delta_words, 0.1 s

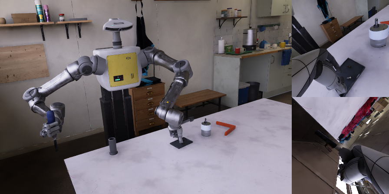R -507 430 919, -46 3 -89, 88 10 -45, 0, tips 22 64 115, 22 41 72, 6 41 72, -10 35 70. L 154 638 1176, 20 98 4, 18 0 -98, 4, tips 17 -37 122, 18 -66 124, 7 -47 80, -11 -44 71. Base. Camera 1427, -2 29 96, 100 7 0

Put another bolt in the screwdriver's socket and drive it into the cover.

R right 0 tipaway 0t501507495i501506491m500508490r499511487 L right 4 down 3 cw 3 open 1t499500500i500500499m500500500r500500500 B500500500
